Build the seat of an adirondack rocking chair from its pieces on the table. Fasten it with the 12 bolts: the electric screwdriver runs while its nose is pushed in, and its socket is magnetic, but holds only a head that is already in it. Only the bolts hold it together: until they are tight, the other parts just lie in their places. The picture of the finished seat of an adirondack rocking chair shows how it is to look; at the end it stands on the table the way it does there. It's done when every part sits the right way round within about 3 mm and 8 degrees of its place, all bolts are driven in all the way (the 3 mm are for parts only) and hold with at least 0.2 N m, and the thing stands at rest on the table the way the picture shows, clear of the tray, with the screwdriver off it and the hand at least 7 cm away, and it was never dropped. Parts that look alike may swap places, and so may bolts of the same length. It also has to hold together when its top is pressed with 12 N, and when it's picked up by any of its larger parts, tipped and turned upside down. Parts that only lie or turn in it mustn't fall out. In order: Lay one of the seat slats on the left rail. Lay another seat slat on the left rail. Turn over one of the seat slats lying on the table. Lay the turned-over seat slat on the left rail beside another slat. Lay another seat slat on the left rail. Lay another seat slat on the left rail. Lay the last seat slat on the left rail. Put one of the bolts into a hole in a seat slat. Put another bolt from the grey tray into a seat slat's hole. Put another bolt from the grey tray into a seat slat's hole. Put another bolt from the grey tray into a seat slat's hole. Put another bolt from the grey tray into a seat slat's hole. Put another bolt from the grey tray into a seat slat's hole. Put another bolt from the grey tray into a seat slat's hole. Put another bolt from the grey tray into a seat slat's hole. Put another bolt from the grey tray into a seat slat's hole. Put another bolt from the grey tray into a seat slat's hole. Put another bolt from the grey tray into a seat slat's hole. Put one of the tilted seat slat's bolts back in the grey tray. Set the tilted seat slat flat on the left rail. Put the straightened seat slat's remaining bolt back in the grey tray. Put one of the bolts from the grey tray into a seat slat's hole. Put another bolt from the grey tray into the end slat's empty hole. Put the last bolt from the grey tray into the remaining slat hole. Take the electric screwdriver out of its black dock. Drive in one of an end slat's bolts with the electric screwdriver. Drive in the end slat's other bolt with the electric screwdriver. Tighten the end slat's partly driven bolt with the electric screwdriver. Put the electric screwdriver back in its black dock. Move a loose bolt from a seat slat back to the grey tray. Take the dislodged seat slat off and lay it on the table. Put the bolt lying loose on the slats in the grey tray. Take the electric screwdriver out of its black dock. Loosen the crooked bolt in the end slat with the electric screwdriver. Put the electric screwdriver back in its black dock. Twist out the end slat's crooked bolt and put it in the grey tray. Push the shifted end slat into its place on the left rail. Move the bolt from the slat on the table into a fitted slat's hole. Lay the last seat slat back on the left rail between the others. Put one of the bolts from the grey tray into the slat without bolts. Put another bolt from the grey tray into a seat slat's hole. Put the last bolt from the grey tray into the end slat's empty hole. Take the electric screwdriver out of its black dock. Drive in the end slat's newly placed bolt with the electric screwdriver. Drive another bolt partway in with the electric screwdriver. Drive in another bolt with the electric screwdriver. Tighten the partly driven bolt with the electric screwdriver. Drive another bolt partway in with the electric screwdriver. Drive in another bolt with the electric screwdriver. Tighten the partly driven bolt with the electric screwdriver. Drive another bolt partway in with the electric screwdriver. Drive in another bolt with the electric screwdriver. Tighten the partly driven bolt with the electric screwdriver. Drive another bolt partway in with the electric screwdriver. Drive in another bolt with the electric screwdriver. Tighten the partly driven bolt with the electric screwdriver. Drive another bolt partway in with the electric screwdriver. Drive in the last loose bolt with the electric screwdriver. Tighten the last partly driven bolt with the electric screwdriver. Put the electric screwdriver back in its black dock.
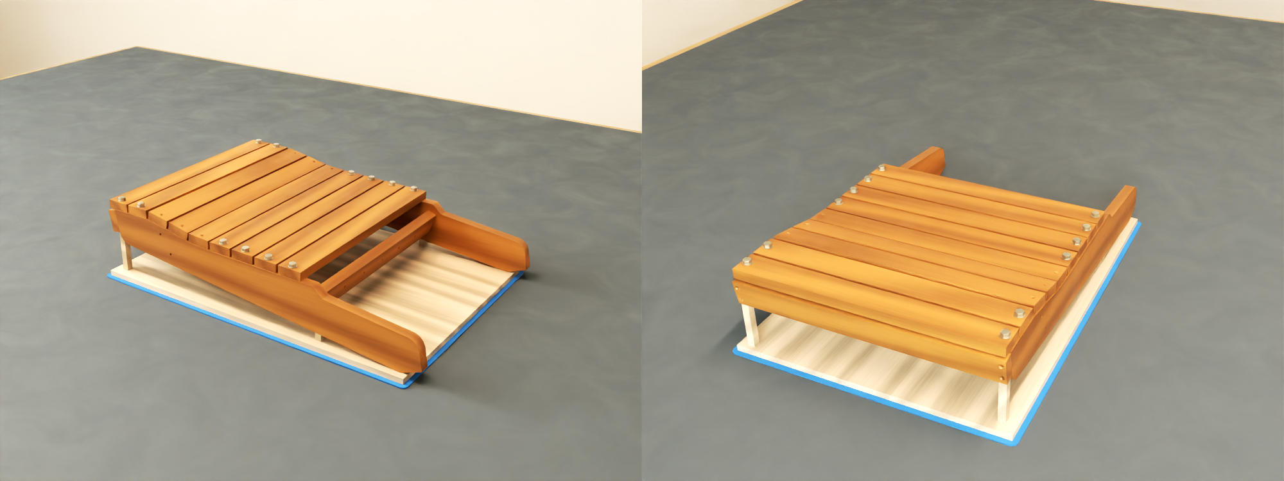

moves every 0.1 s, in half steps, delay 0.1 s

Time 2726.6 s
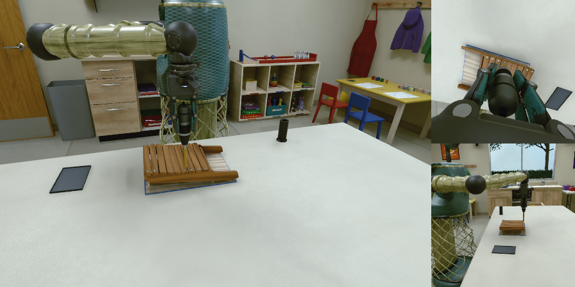C526 R477572434500600500403500474035e366522479

R498504500
R500504500
R500502500
hold
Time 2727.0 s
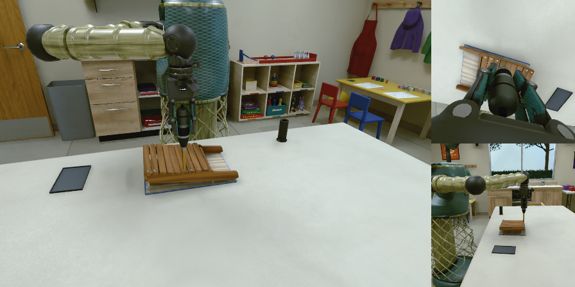C526 R477574434500600500403500474035e365522479

R500498502
hold
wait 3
R500498500
R502500500
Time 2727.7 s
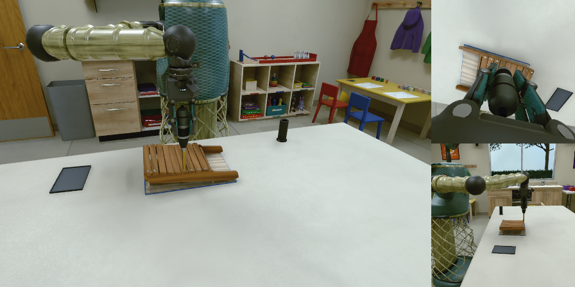C526 R477574434500600500403500474035e365522479

R502500498
R502500498
R502500500
R502500502
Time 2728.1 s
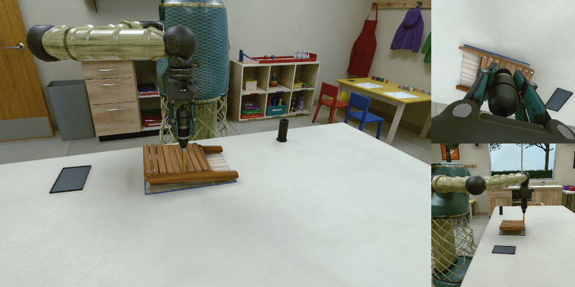C526 R477574433500600500403500474035e366522479

R502500504
R500500504
R498500504
R496500502
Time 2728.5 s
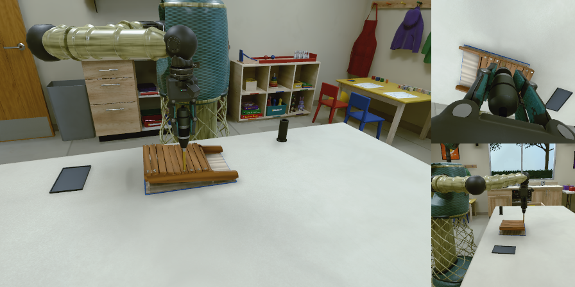C526 R477574434499600499403499474035e366522479

R496500500
R498500498
R502502496
hold
